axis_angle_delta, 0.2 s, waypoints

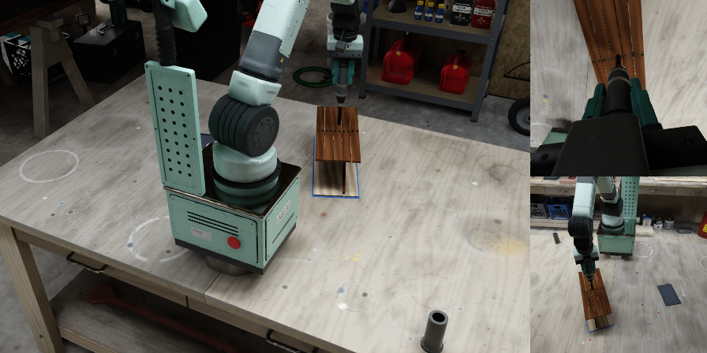R 480 -86 293, 0 0 -100, 38 -93 0, 31. Camera -927 -554 1003, 72 37 -58, 45 -89 -1

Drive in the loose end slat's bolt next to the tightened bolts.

position: -0.2 -1.9 -0.1; rotation: 0.31 -0.94 -0.10 0.2; gripper: 2.1
